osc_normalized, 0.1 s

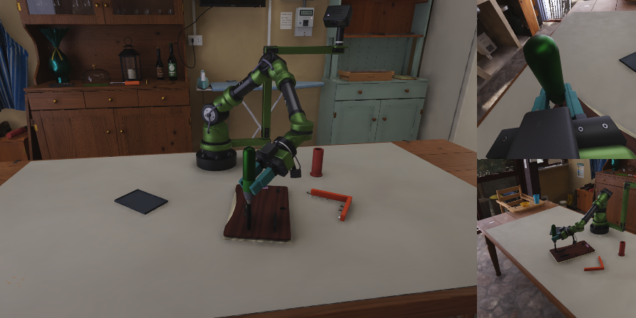R 529 44 148, 43 -74 -52, -86 -50 0, 32. Camera 1257 -93 507, -92 14 -36, 15 99 0

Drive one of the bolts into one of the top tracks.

[0.000, 0.000, 0.000, 0.000, 0.000, 0.000, 0.52]
